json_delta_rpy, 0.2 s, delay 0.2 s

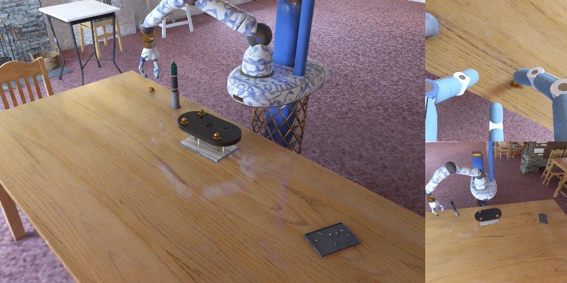R 304 -490 134, -1 2 -100, 0 -100 -2, 49, tips 0 -32 146, 28 16 147, -28 16 147. Base. Camera 1389 1077 933, -58 -60 -54, -72 70 0

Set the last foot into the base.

{"arm": {"position": {"x": -7.8, "y": -23.5, "z": -25.0}, "rotation": {"roll": -0.2, "pitch": -0.3, "yaw": -1.9}, "grip": 0.34}}
